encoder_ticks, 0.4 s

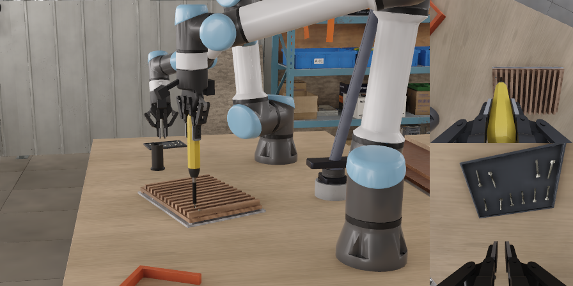R joints -50 7 123 116 79 -145, 445 -610 74, -1 30 -95, -100 -5 0, 12. L joints 21 -6 112 106 90 43, 412 136 237, 0 -1 -100, 36 -93 1, 29. Camera 569 1569 539, -14 -96 -23, -99 15 0
1474,2132,3452,3371,2953,400,12,2293,1977,3327,3257,3070,2535,29

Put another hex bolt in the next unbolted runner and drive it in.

1474,2132,3452,3371,2953,400,12,2292,1978,3330,3262,3070,2535,19
